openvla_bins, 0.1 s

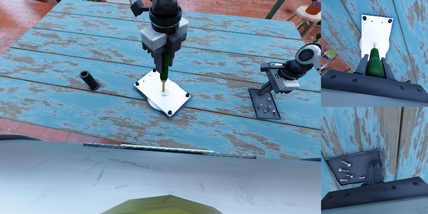R 460 -68 539, 0 44 90, 3 -90 44, 3. L 12 -135 381, 1 44 90, 78 -56 27, 34. Base. Head 4 64. Camera 1230, 0 -44 -90

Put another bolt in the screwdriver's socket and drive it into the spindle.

128 128 128 128 128 128 0 128 128 128 128 128 128 0 128 128 128 128 128
